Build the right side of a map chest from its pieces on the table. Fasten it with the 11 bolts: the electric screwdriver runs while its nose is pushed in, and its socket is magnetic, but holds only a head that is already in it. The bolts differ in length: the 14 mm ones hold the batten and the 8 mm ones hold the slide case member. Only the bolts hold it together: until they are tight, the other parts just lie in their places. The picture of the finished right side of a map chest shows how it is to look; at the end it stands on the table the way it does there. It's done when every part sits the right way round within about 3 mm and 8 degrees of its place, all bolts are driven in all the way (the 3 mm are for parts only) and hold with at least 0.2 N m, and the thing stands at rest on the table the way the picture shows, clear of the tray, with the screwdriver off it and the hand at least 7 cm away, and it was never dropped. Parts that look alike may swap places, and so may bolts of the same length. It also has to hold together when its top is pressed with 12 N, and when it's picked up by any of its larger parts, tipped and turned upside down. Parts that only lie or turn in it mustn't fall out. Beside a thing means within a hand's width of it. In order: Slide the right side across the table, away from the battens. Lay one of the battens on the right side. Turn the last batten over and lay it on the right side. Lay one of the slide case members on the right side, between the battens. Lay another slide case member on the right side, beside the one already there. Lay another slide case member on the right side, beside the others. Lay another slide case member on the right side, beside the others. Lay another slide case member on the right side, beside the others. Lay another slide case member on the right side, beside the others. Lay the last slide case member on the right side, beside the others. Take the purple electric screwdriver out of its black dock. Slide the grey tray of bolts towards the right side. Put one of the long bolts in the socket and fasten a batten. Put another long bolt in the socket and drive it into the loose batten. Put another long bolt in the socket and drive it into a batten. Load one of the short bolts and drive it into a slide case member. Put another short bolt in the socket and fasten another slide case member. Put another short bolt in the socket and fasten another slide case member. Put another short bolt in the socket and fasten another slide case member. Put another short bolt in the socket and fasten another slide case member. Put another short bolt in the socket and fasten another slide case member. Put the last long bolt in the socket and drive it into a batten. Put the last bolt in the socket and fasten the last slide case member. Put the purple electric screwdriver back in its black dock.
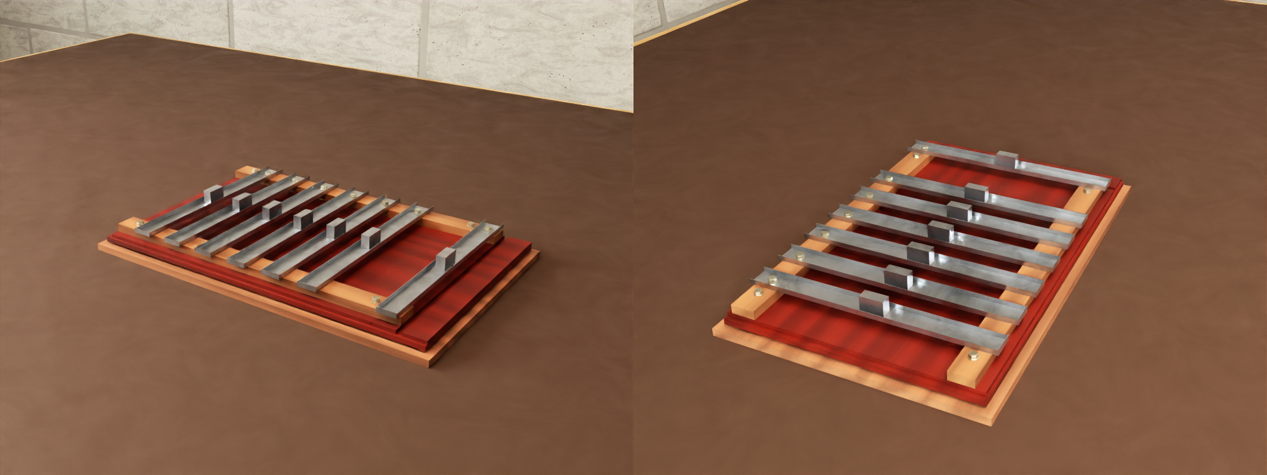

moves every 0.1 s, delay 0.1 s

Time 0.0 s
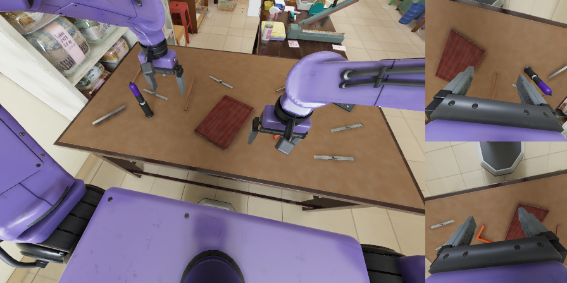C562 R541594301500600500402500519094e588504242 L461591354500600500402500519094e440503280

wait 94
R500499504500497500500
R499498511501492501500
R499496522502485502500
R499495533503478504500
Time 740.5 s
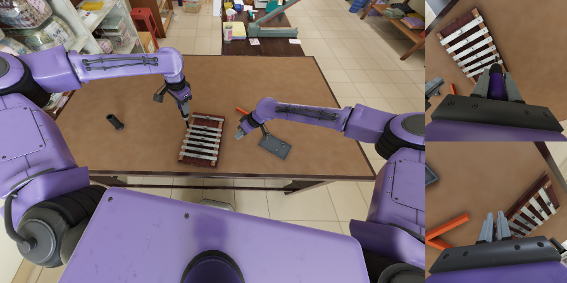C562 R532653341465594500433475430010e604565287 L469622357501600501431500573031e402547308

R532503491512451493500
R531503491510451494500
R531503490509451494500
R531502490508450494500e512505490
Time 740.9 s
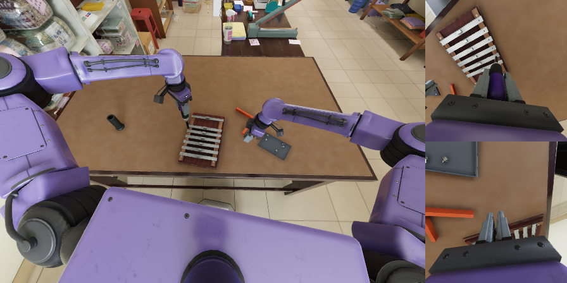C562 R542654338474596497479491403010e609568283 L469623357501600501431500573031e402548309

R532501490507450495500
R533502491506450495500
R532502490505450496500e511506489
R532502491504449496500
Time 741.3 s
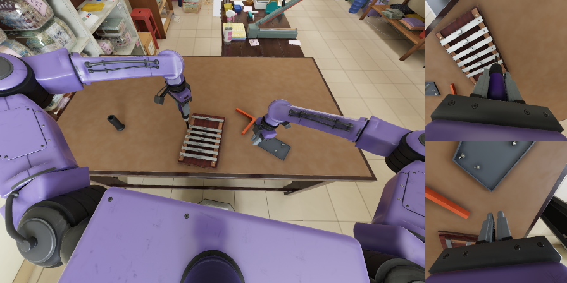C562 R552656335482598493534499406010e613570280 L469624357501600502431500573031e402548309

R531501491503449497500
R532501492502449497500e509506490
R532502492501449498500
R533502491499449498500
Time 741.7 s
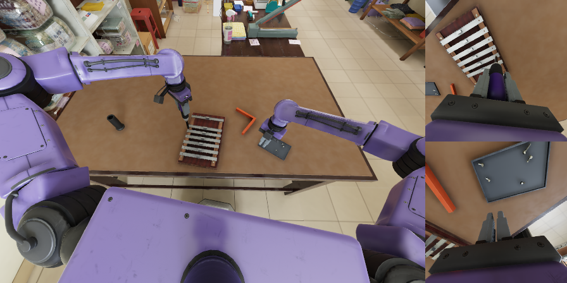C562 R563655332491599490579500439010e616571276 L469623357501600501431500573031e402548309

R532501491498449498500
R532501490497450499500e508505490
R531502491496450499500 Le500498501
R530505492495452500500e506508491
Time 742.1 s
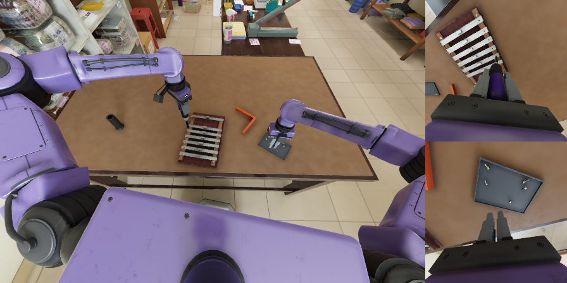C562 R573655329500599486600498491010e619571273 L469622357501600501431500573031e402547308

R527508493495457500500
R523514494495465500500
R516517496497475500500
R510519498498484500500
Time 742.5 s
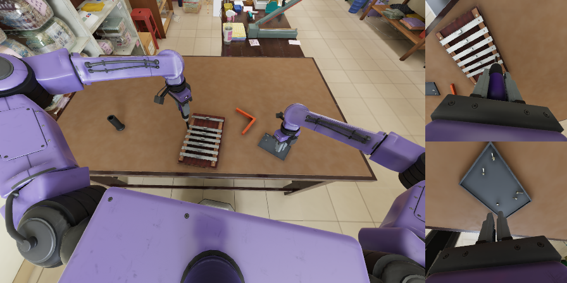C562 R582659327508598483592499540010e620575271 L469623357501600502431500573031e402548309

R505517499
R502512499
R501507499
hold
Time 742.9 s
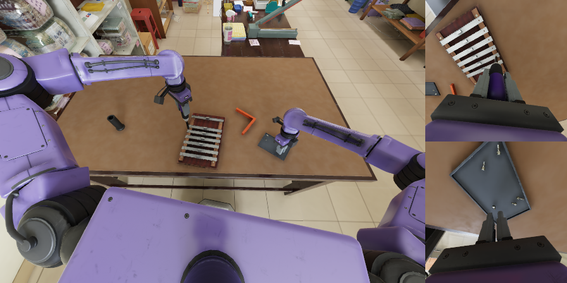C562 R585665326511598482585500553010e620578271 L469623357501600501431500573031e402548309

hold
hold
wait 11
R500502499
R500505499
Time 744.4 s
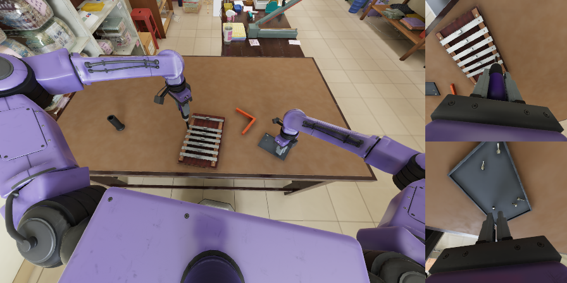C562 R585666326511598482585500552010e620578271 L469623357501600501431500573031e402548309

R500508499
R500510500
R500508500
R500506500e499506501
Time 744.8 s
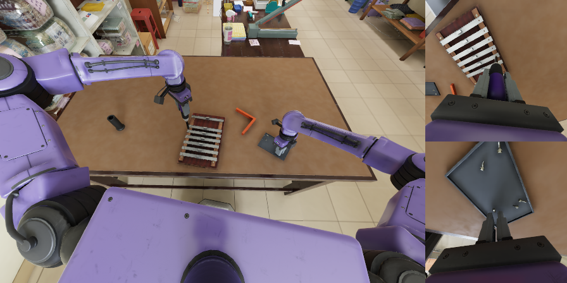C562 R585668326511598482585500552010e620579271 L469623357501600501431500573031e402548309

hold
hold
hold
hold
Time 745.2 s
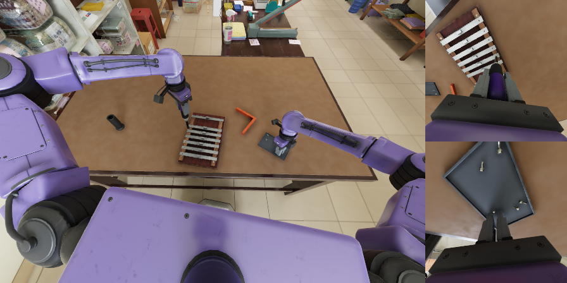C562 R585668326511598482585500552010e620579271 L469622357501600502431500573031e402548309

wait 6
R500502499500500500490
hold
hold
hold
hold
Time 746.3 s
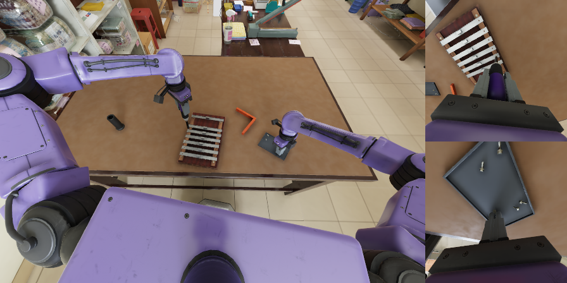C562 R585668326511598483585500552002e620579271 L469622357501600502431500573031e402548309

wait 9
R500500499 L502499500500498499500
R501498499 L506498501499494497500
R499495500500503500500 L511498501498488493500
R497492502501508499500 L517497502496482490500
R493491504502517499500 L523498501494475486500
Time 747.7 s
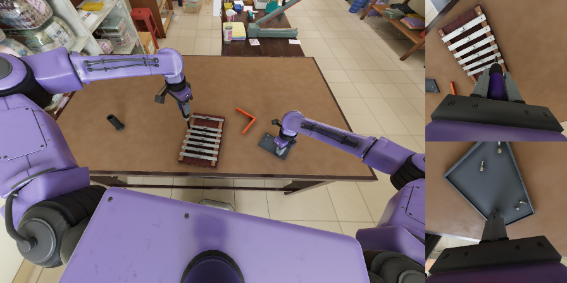C562 R585668326511598482585500552002e620579271 L470622357504600501427502569031e402548309

R491490505504526498500 L528498502491469483500
R488493506505535497500e498495504 L532500502488465480500
R486495507505543497500 L535500503485463480500
R483498508505548497500 L537502503482463480500
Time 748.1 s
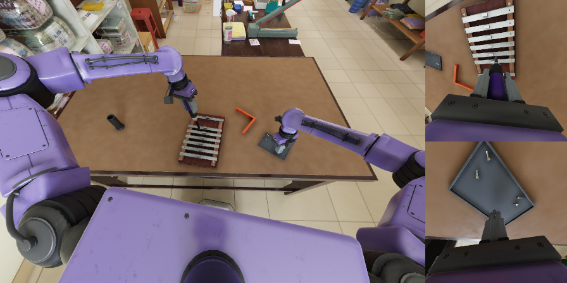C562 R582665328508598484595497530002e619577272 L479622358521598496412521542031e402549309

R482498508505550497500e495496506 L537502504480463481500
R482499508505551497500 L537505503479465482500e504515509
R483499508505551498500 L536509502478468483500
R482499508504551498500 L533512500480474485500
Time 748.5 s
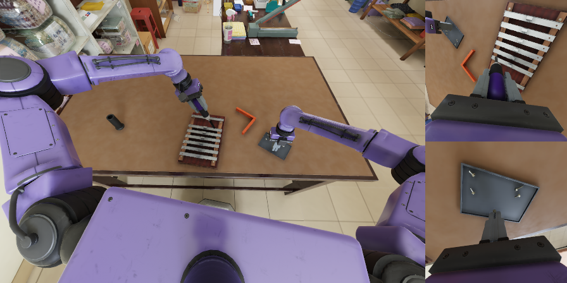C562 R577664330504599486597493476002e618575274 L490623359544589490410544498031e404552312

R482498509503551499500e495496507 L528513500483480488500
R482498509502551499500 L521511499488486492500e506512506
R482499507501551499500e494497506 L514508499
R482498506500552500500 L508503499e504501503
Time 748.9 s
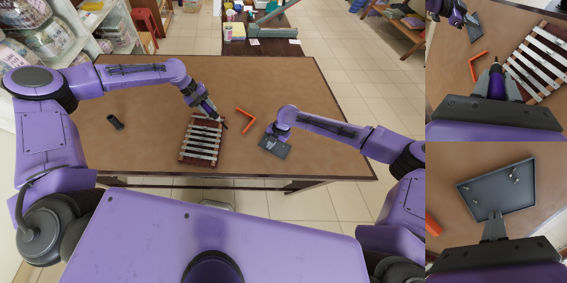C562 R571663333498599489568493427002e616573277 L500627359559579486422552467031e406558314

R482500505500552500500e495497505 L503503498499499499500
R482500506500552500500
R481498507499551501500 L500498500
R482499508498551501500e493493508
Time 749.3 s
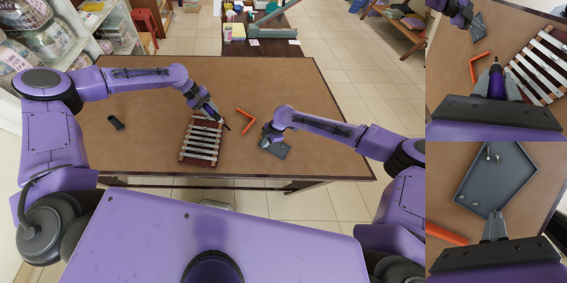C562 R565665335493599492517493402002e614574279 L502630359561578486424553463031e407560315

R482499508497551502500 L500499500
R483499508497552502500e493496507
R483498508496552502500
R483499508495551502500
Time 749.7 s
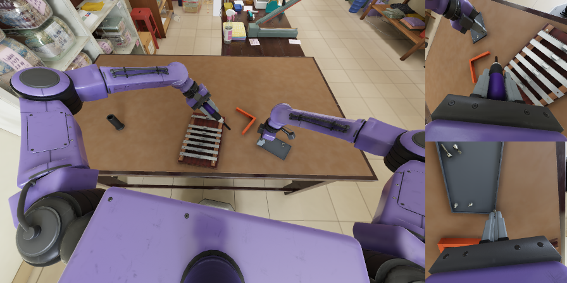C562 R560663338488599495460491409002e611570281 L502629359561578486424553463031e407559315

R483499507495551503500e491495508
R483499507494551503500
R483500508493551504500
R482499508493551504500e490494508
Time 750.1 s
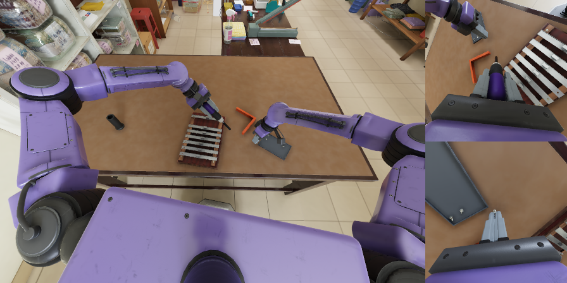C562 R554662340483599498417485446002e609567284 L502628359561578486424553463031e407559315

R482499508492551504500
R481499507492550505500
R482499507491550505500e489493507
R482498508490550506500
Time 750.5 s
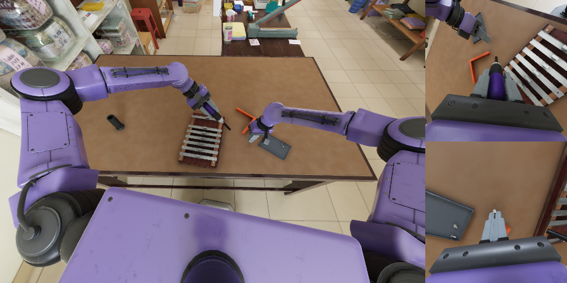C562 R548663343478598500402478500002e605566287 L502629359561578486424553463031e407559315

R482498508489550506500
R482498508489550506500e487493508
R482498508488550506500
R482499508488550507500
